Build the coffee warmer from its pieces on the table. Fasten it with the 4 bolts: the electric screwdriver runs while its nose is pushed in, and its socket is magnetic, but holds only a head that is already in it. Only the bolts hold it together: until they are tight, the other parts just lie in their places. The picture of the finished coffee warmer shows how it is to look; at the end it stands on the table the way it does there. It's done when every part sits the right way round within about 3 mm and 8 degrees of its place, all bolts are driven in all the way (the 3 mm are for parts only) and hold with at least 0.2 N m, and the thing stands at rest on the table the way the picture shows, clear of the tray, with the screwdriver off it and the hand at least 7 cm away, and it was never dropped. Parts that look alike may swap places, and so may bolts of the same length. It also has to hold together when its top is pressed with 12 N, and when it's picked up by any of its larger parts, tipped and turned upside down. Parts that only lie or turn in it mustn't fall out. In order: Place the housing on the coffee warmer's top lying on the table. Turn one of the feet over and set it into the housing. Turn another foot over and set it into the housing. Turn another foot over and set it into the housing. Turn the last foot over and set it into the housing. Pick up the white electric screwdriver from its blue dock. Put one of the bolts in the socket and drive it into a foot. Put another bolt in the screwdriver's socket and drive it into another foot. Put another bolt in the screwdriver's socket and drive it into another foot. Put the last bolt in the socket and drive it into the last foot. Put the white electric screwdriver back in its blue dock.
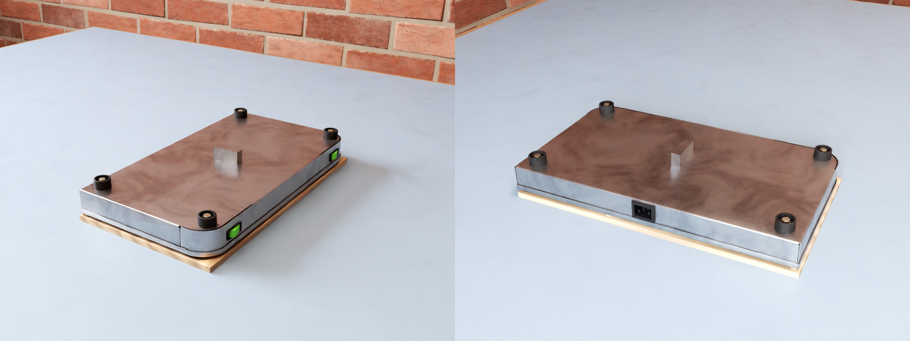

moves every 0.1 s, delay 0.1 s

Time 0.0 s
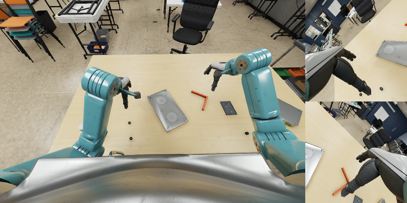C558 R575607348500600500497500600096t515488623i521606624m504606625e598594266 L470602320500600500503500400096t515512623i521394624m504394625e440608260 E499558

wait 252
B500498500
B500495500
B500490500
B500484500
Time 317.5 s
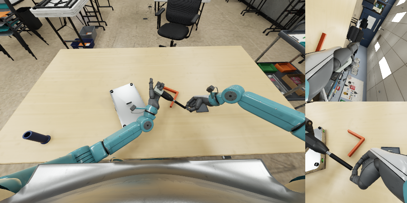C558 R548632317431560459502557582000t518537606i520549608m507545564e623574257 L515597337548421538490451413000t566405580i522454580m505457577e437610253 E499558

R499501500492495504500
R500501501491495504500i502490492
R500501501491495503500
R500500501491496503500
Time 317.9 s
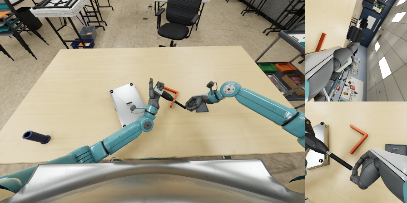C558 R548632317431550448493567574000t518537606i520549608m507545563e620576261 L515597337548421538490452413000t566405580i522455580m505457577e437610253 E499558

R500500500491496503500
R500501500492495503500
R500501501492495503500
R499501501491495504500
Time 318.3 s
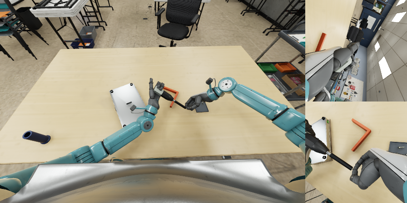C558 R548632316433540437485575564000t518537606i520549608m507545563e616578266 L515597337548421538490452413000t566405580i522455580m505457577e437610253 E499558

R499500500491496504500
R499500500491496503500
R499500500491495503500
R499501500491495503500
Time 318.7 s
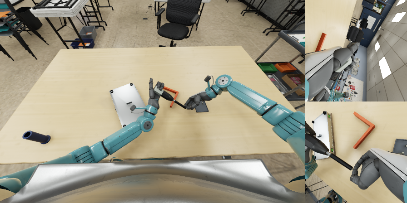C558 R547632316435527429477582552000t518537606i520549608m507545563e611580271 L515597337548421538490452413000t566405580i522455580m505457577e437610253 E499558

R499501500492495503500
R499501500492495503500
R499501500491496503500
R499501500492496503500
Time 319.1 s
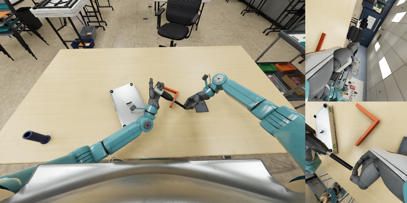C558 R547632316440515422470586540000t518537606i520549608m507545563e604582276 L515597337548421538490452413000t566405580i522455580m505457577e437610253 E499558

R499500499494496502500
R499500499496497502500
R500500500497498501500t501508496
R500500500
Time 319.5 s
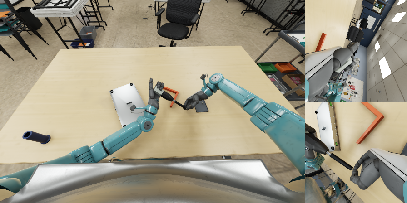C558 R547632316443506418465588531000t518537606i520549608m507545563e599582281 L515597337548421538490452413000t566406580i522455580m505457577e437610253 E499558

R500500500500500500500
hold
hold
hold
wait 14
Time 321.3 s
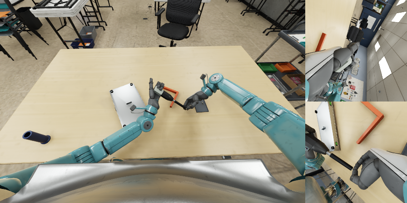C558 R547632316443506418465588531000t518537606i520549608m507545563e598582281 L515597337548421538490452413000t566406580i522455580m505457577e437610253 E499558

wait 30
Rt502508497
hold
hold
hold
Rt501508496
hold
hold
hold
hold
hold
hold
hold
hold
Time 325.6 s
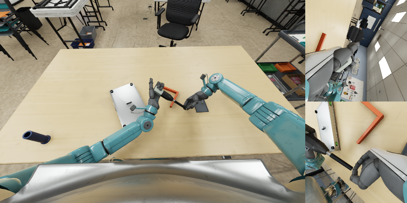C558 R547632316443506418465588531000t518537606i520549608m507545563e598582281 L515597337548421538490452413000t566406580i522455580m505457577e437610253 E499558

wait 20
Rt501505498i501493495
Rt500501500i500498499
Rt500499500i500501500
Rt500498500
Rt500497500i500503501
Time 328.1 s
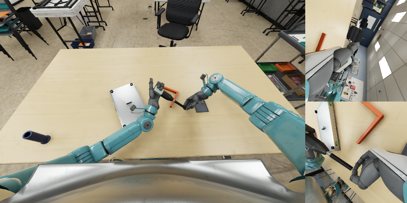C558 R547632316443506418465588531000t518536606i520549608m507545563e598582281 L515597337548421538490452413000t566406580i522455580m505458577e437610253 E499558

Rt500496500i499506501m500500502
Rt499494500i498511500m500499505
Rt499497500m500498507
Rt499500500m500499507
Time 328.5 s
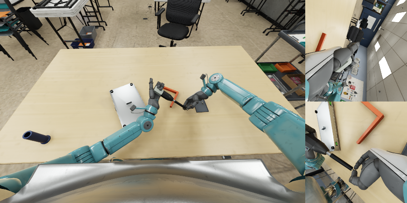C558 R547632316443506418465588531003t518532606i519555608m507544565e598582281 L515597337548421538490452413000t566406580i522455580m505457577e437610253 E499558

Rt500503500i500502500m500500506
hold
R501501500 L498498501
R503501501 L496497501
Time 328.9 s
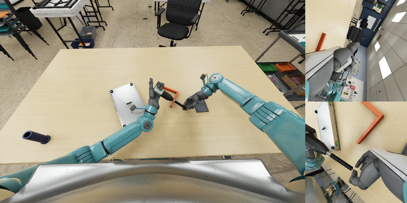C558 R547632316443506418465588531004t518533606i518561608m507543573e598582281 L515597337548421538490452413000t566406580i522455580m505457577e437610253 E499558

R505501502 L493495502
R507501504m500500501 L491494502501500501500
R507501506500502499500 L490493502503500504500
R504500505500504498500 L489491501504500507500
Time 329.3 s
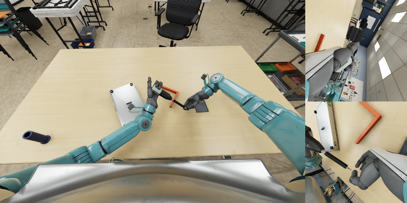C558 R549632317443506418465588531004t518534606i518561608m507543574e597582282 L512595337549421538490452413000t566406580i522455580m505458577e435610253 E499558

R498499501500506496500e511497494 L489489500506500510500
R490499496499509495500 L490488497508500513500
R482498490499513493500 L491486494509500515500
R476498486499515492500 L491485492508501516500
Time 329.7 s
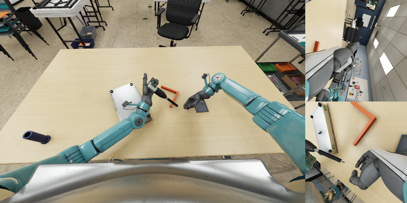C558 R548632318437508423472590533004t518534606i518561608m507543574e601581280 L508592337560426531496459409000t566406580i522455580m505458577e428609253 E499558

R473497484499517492500 L492483490506501516500
R472497483499517492500 L494482488504502517500
R472497482499517492500 L496482485503504516500
R472498481498517492500 L496482484503505516500
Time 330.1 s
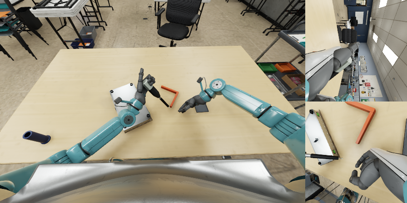C558 R537632312422516439491593536004t518534606i518561608m507543574e611582270 L505586333576440523503468405000t566406580i522455580m505458577e421609248 E499558

R472498482498517492500 L497483483502506515500
R474497485499516492500 L497484483502507515500
R478497487499513493500 L498486482502509515500
R482498490499511495500e500499500 L499488482502510514500
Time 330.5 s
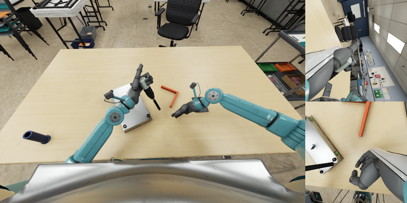C558 R525631305412525459511593534004t518534606i518561608m507543574e615581265 L504579325590458514502472404000t566405580i522455580m505458577e425612236 E499558

R487499493499508497500 L501492482503511513500
R493499495500505498500 L503496482505512512500e472490515
L504501482508513510500
R499500499 L505505484510514508500e466483522
